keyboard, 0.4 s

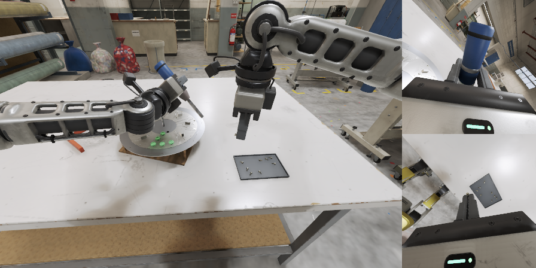R 96 229 296, -1 100 0, 30 0 95, 2. L -69 182 487, 30 1 95, 72 -66 -22, 34. Base. Head -4 38. Camera 397, 0 62 79, 100 0 0

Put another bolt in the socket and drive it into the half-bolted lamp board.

R> x1 L> a2 f9 s80 k7 l23 x34
